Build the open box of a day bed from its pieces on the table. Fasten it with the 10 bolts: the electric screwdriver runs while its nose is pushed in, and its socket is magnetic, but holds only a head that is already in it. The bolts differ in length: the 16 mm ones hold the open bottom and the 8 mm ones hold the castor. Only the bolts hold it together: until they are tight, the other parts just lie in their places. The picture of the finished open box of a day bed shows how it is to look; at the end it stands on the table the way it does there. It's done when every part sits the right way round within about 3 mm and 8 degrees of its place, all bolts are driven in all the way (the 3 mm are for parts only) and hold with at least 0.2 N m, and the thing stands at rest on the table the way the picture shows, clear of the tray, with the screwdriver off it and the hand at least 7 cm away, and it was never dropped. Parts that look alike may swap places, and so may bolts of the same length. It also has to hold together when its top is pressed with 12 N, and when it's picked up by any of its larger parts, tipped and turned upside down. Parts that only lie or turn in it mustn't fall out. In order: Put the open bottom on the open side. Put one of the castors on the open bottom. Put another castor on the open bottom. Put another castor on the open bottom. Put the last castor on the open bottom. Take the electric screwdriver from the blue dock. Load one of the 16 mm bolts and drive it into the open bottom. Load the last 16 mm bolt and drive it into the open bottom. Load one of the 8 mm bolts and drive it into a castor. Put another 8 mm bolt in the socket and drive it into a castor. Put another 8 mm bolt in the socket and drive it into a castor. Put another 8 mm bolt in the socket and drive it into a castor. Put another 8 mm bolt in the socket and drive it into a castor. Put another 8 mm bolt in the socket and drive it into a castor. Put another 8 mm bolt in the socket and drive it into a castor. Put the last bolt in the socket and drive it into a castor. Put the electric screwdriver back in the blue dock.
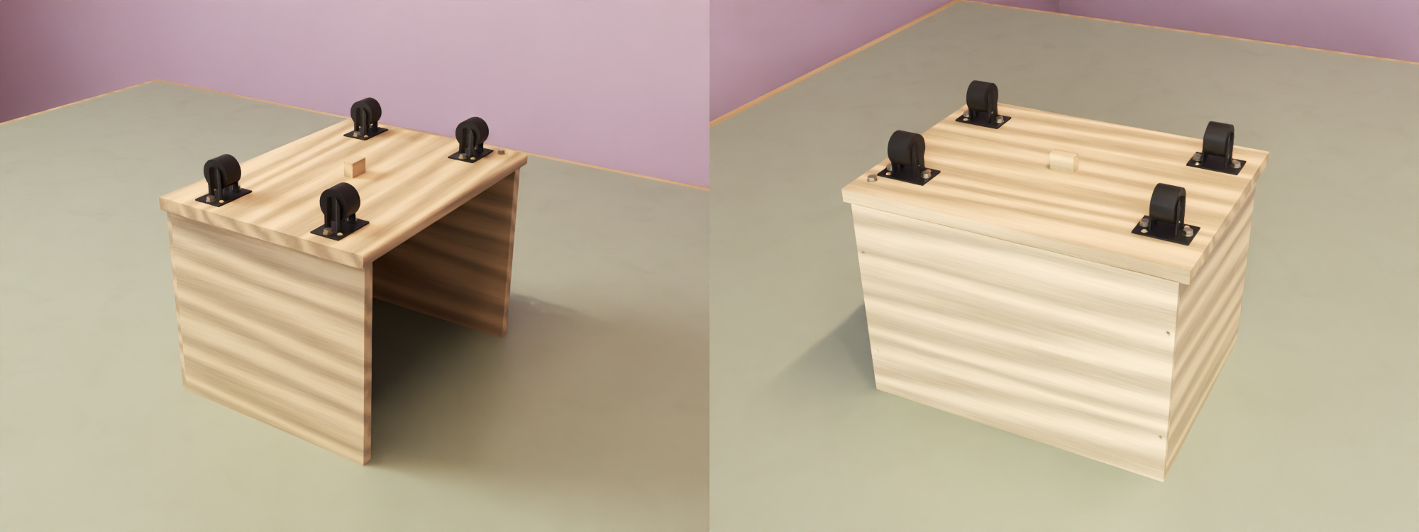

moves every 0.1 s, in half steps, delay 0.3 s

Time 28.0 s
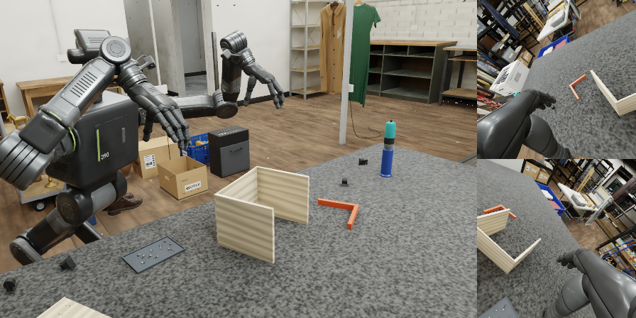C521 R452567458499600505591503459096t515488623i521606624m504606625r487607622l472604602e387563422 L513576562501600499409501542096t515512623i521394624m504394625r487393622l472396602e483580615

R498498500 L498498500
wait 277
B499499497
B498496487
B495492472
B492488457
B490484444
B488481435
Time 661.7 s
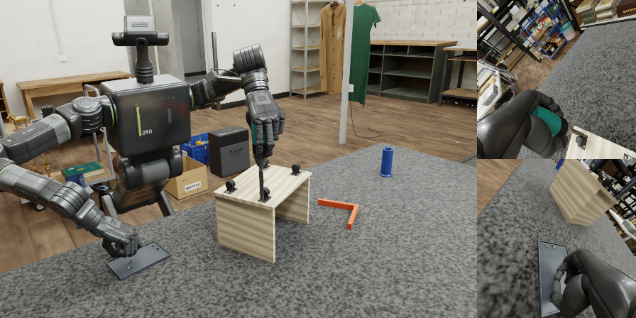C521 R417649456497600504599503516000t518540606i519552608m507544566r490542559l479541554e326586484 L511581460502600500474501597029t515480624i524437625m506436625r490457556l478458551e508542554

R552434523483446477500 L443444527500548502500
R559434526479438472500 L435458529500554502500
R563438525478436466500 L431470530500558502500
R565442522479436462500t500502499 L427474529500558502500
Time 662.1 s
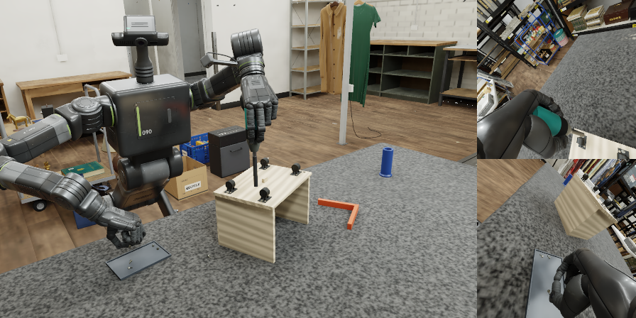C521 R422640457504600498594497535000t517540606i519552608m507544566r490542559l479541554e327586483 L507570462502600500487501599029t515480624i524437625m506436625r490457556l478458551e506539554

R562444521478438458500 L429472530500558502500e495498497
R560444521478442456500e542518486 L429470528500558502500
R556444522477446452500 L429468528500558502500e477494487
R553452525479448451500e542534486 L430476528500556502500
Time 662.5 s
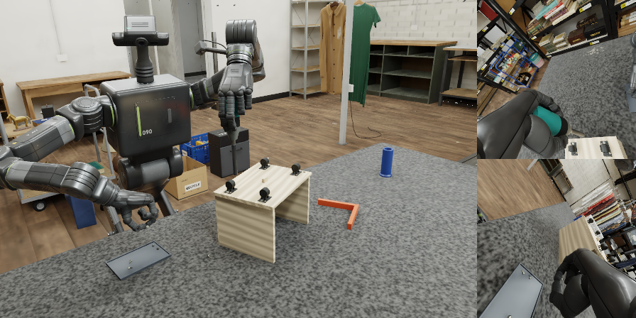C521 R436628461529595490570486571000t517540606i519552608m507544566r490542559l479541554e334588480 L496565465501600499525501597029t514480624i524437625m506436625r490457556l478458551e507538555

R551444519478452448500 L432468526500556502500e461490480
R550456521480454447500e547544489 L432480528502556502500
R553446517479456441500 L436474525500554500500e451478482
R554458523480458439500e558546495 L442488525500548500500e456482487
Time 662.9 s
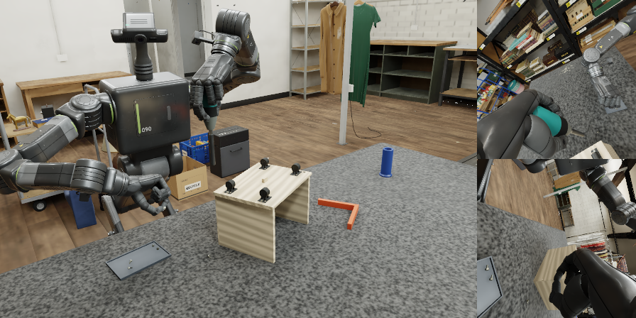C521 R448617465560580493534482592000t517540606i519552608m507544566r490542559l479541554e341590478 L484560468500600498559502580029t514480624i524437625m506436625r490457556l478458551e504537553

R555450518480464437500 L457494520500536500500
R551454519482468440500 L469510517500526502500
R540454514485476454500 L482522510500514502500
R525462509491484471500 L492528508
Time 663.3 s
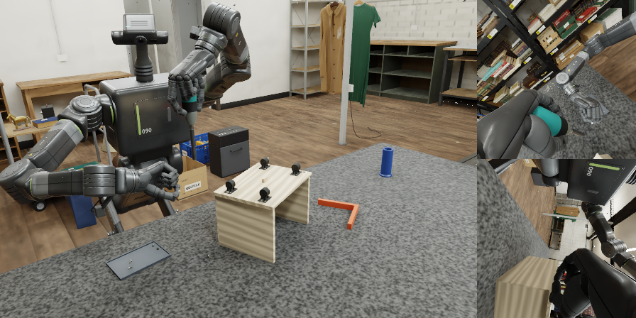C521 R459606469586551506500488599000t517540606i519552608m507544566r490542559l479541554e351597477 L472557470499600499583501556029t514480624i524437625m506436625r490457556l478458551e496535550

R512474506495494487500 L497526507
R503486503499498494500 L497520507500500500500t501473492
R499496504 L499510506
hold
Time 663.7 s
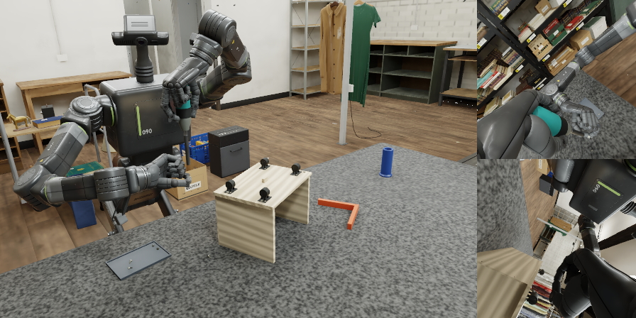C521 R466597472595527516484498599000t518540606i519552608m507544566r490542559l479541554e360602476 L469562470499600499588502548029t514480624i524437625m506436625r490457556l478458551e496537549

hold
L501496504
hold
hold
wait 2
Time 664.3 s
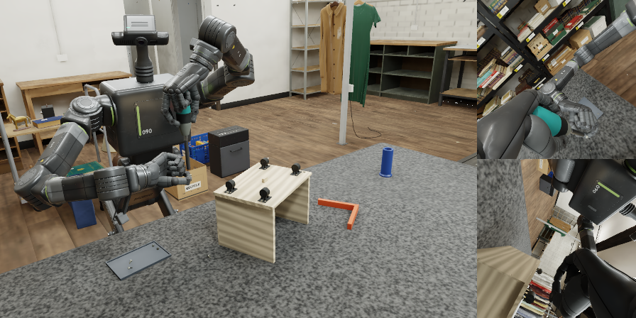C521 R466597472595525516484499599000t518540606i519552608m507544566r490542559l479541554e361602476 L469565471499600499588502548029t515480624i524437625m506436625r490457556l478458551e499539549

hold
Lt502473493
hold
Lm501510496
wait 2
Lm499509497
hold
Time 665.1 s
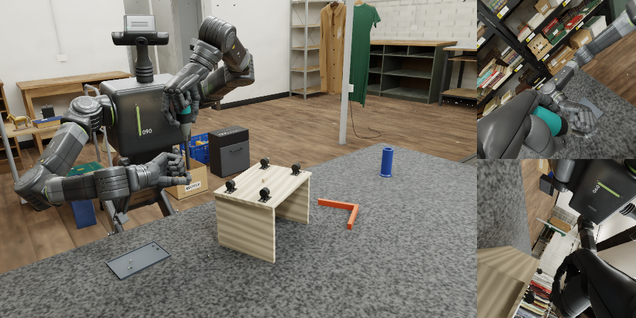C521 R466597472595525516484499599000t518540606i519552608m507544566r490542559l479541554e361602476 L469565471499600499588502548029t515480624i524436625m506436625r490457556l478458551e499539549

Rt501502499
Lm500510496
Li497515495
hold
hold
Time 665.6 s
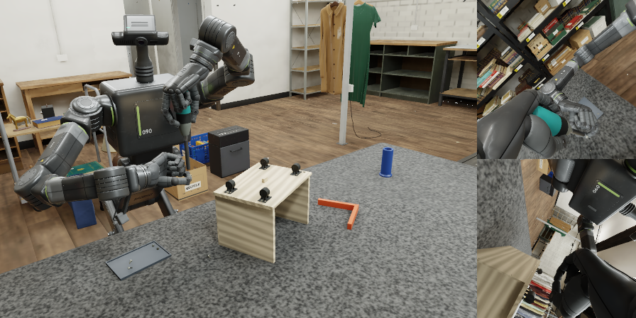C521 R466597472595525516484499599000t518540606i519552608m507544566r490542559l479541554e361602476 L469565471499600499588502548029t515480624i524436625m506436625r490457556l478458551e499539549

hold
L501498504
L500502502e498498500
Re504502499 L500508502
L500510502e500502500
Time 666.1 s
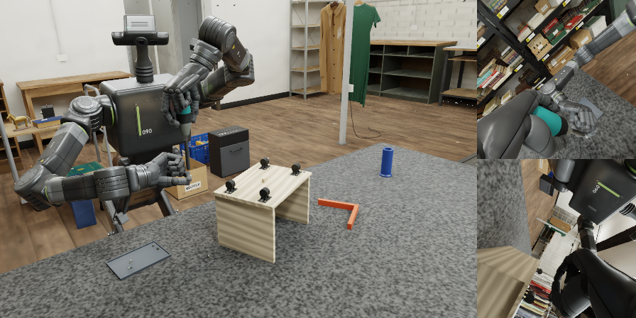C521 R466597472595525516484499599000t518539606i519552608m507544566r490542559l479541554e361602476 L469565471499600499588502548029t515480624i524436626m507436625r490457556l478458551e499539549

L502514502
Rt500502499
hold
hold
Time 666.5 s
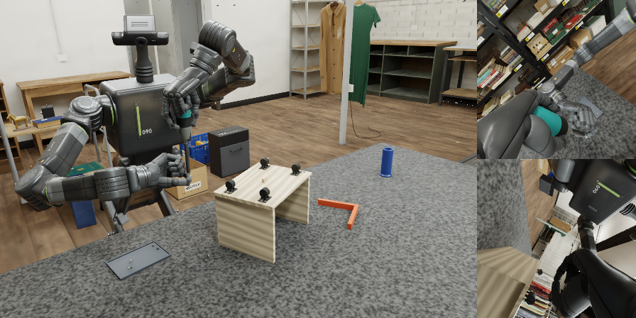C521 R466597472595526516484498599000t518539606i519552608m507544566r490542559l479541554e361603477 L469567470499600500588501548029t515480624i524436626m507436625r490457556l478458551e499540549

hold
Li498514495
hold
hold
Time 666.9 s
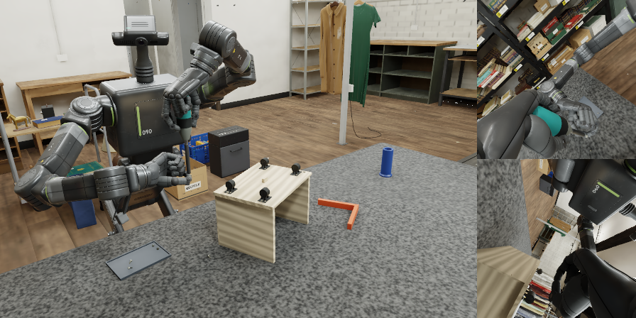C521 R466597472595525516484499599000t518539606i519552608m507544566r490542559l479541554e361603476 L469567470499600499588502548029t515480624i524436626m507436625r490457556l478458551e500540550

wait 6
Rt500506497i501493495 L501496506
Rt501511494i503489492 L502498510
Rt501514492i503486490m500501498r500501498l500501499 L503500514
Rl500501498 L505500515
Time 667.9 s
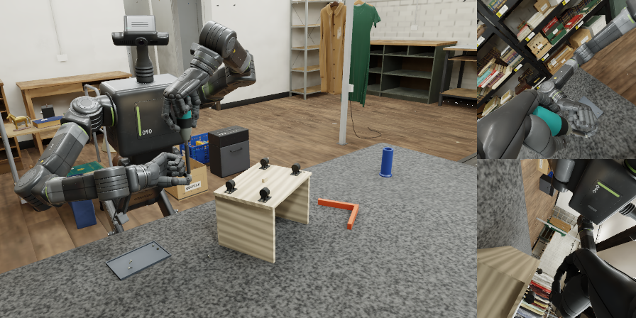C521 R466597472595525516484499599000t518539606i519552608m507544566r490542559l479541554e361603476 L469567470499600499588502548029t515480624i524436626m507436625r490457556l478458551e500540550

Rm500501498r500501498 L505500511
Rm500500498r500501498 L502500508
Ri503486489l500500499 L499502504
L498502502
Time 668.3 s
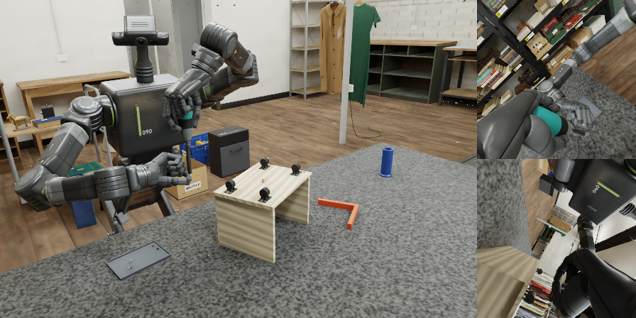C521 R466597472595525516484499599000t518540606i519552608m507545565r490542558l478542552e361603476 L470568472499600499588502548029t515480624i524436626m507436625r490457556l478458551e502540551

L498502500
L498502500
L500502502
L500504502
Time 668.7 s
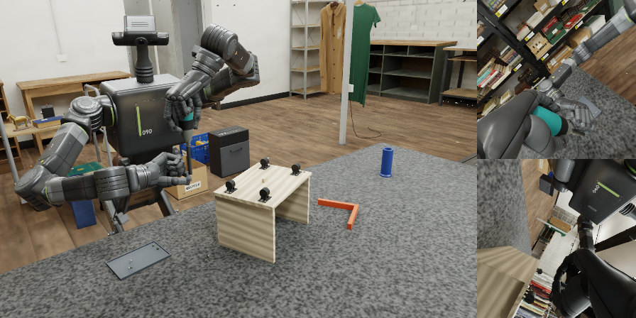C521 R466597472595525516484499599000t518540606i519552608m507545563r490543556l478542551e361603476 L470569472499600499588502548029t515480624i524436626m507436625r490457556l478458551e503541551

L501494506
hold
hold
hold
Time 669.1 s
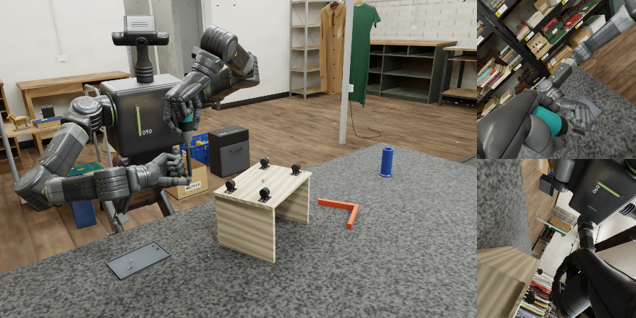C521 R466597472595526516484499599000t518540606i519552608m507545563r490543556l478542551e361603476 L470570471499600499588502548029t515480624i524436626m507436625r490457556l478458551e503541551

Lt502473492
hold
Lm499510496
L501498504
L501500504
L501500504500488500500
L499498504500474500500
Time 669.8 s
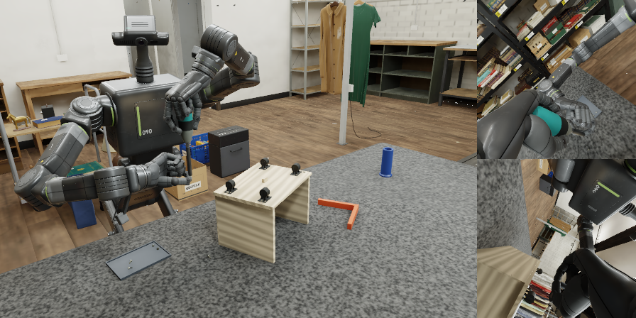C521 R466597472595525516484499599000t518540606i519552608m507545563r490543556l478542551e361603476 L470569471499600499588502548029t516480624i524436626m507436625r490457556l478458551e503541551

L501498504500464500500
L501498504500464500500
L502498502500464500500
L502498502498464500500
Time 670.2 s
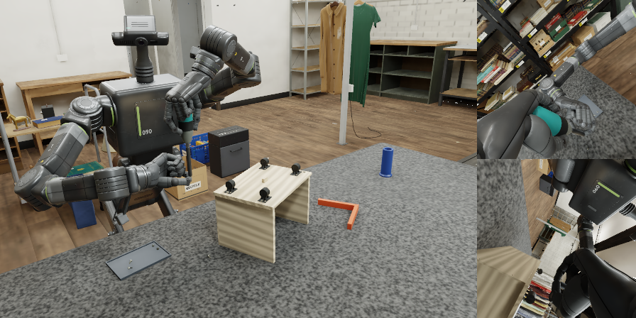C521 R466597472595525516484499599000t518540606i519552608m507545563r490543556l478542551e361603476 L470570472499600499584501555029t516480624i524436626m506436625r490457556l478458551e504541552

L502500502498474500500e509484514
hold
L501494504
L499492504
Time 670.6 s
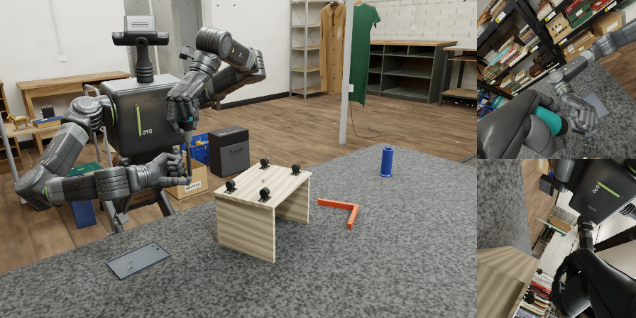C521 R466597472595525516484499599000t518540606i519552608m507545563r490543556l478542551e361603476 L470570473499600499568501573029t516480624i524436626m506436625r490457556l478458551e508538556

Rt501513493
hold
L499492504500500500500
hold
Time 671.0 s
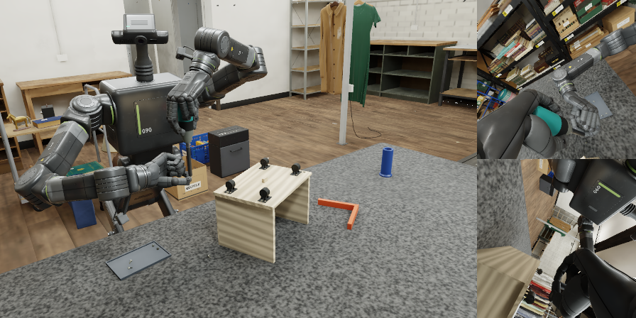C521 R466597472595525516484499599000t518540606i519552608m507545563r490543556l478542551e361602477 L470570474499600499564501577029t516480624i524436626m506436625r490457556l478458551e508537557

Lt501473492
hold
hold
hold
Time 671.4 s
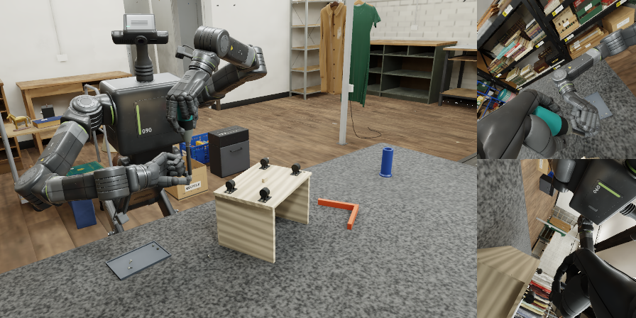C521 R466597472595525516484499599000t518540606i519552608m507545563r490543556l478542551e361602477 L470569474499600499564501577029t516480624i524436626m506436625r490457556l478458551e508536557

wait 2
L501496504
L501500504
L501504504
L501504504500490500500
L501500504500476500500
L501498504500464500500
L503498503500462500500
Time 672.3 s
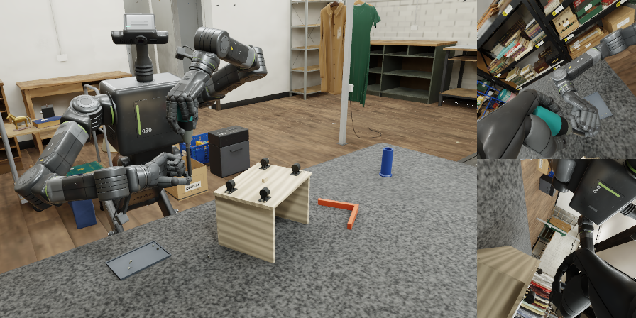C521 R466597472595526516484499599000t518540606i519552608m507545563r490543556l478542551e361602477 L470570474499600499564501577029t516480624i524436626m506436625r490457556l478458551e508537557

Ri503485488 L502498502500462500500e493472516
L502498502500464500500
L500498502500474500500
hold
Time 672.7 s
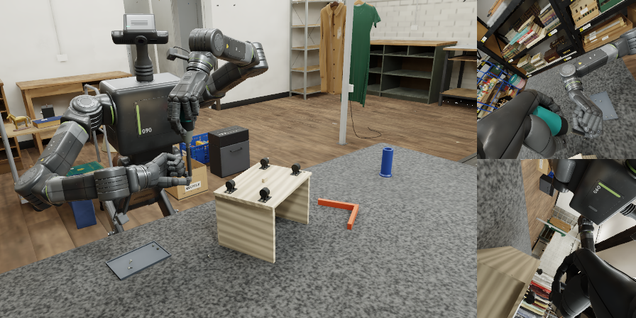C521 R466597472595525516484499599000t518540607i519552608m507545563r490543556l478542551e361602477 L469570475499600499545501589029t515480624i524436626m506436625r490457556l478458551e509534560

L499496504
L501492504
L501490504
hold
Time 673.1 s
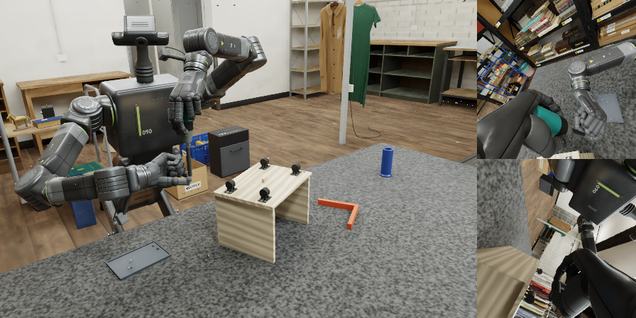C521 R466597472595525516484499599000t518540607i520552608m507545563r490543556l478542551e361603476 L469570475500600499532501595029t515480624i524436626m506436625r490457556l478458551e508529562

hold
hold
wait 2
L501498504
L501502504
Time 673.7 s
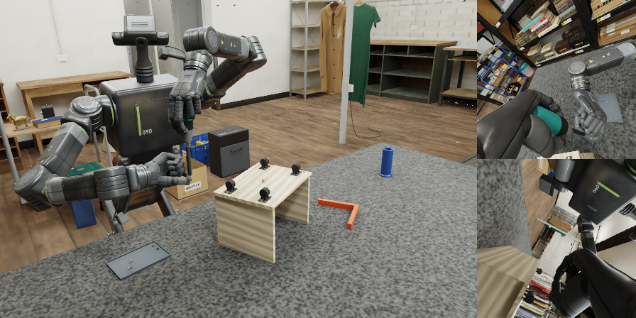C521 R466597472595525516484499599000t518540607i520552608m507545563r490543556l478542551e361603476 L469569475500600499532501595029t515480624i524436626m506436625r490457556l478458551e508529562

L501504504500490500500
L503500503500476500500
L500498502500466498500
L500498502500464498500e479470507
L500496502500464500500
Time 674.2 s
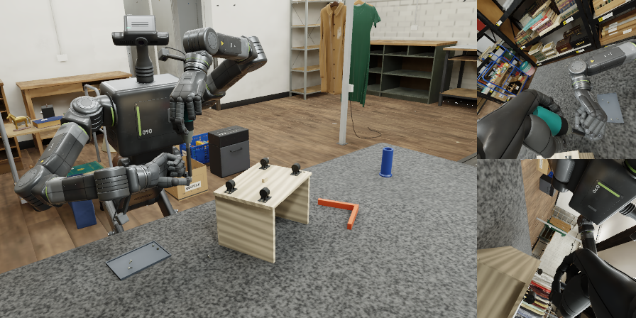C521 R466597472595526516484499599000t518540607i520552608m507545563r490543556l478542551e361603476 L469570476499600499528501596029t516480624i524436626m506436625r490457556l478458551e508529562

L503496503498462500500
L501498504498472500500t501473492
hold
L501496504500496500500
